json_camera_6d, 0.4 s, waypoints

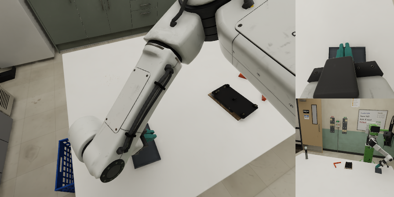R 11 130 457, 61 20 77, 45 71 -54, 6. Base. Head -25 52. Camera 496, 0 -62 -79
{"arm": {"position": [0.011, 0.130, 0.457], "rotation": [0.655, -0.676, -0.336, 0.452, 0.707, -0.544], "gripper": 0.006}, "base": [0.000, 0.000, 0.000], "head": [-0.436, 0.907]}

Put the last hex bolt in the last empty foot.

{"arm": {"position": [0.056, 0.101, 0.467], "rotation": [0.840, -0.319, -0.439, -0.018, 0.793, -0.610], "gripper": 0.004}, "base": [0.000, 0.000, 0.000], "head": [-0.435, 0.908]}
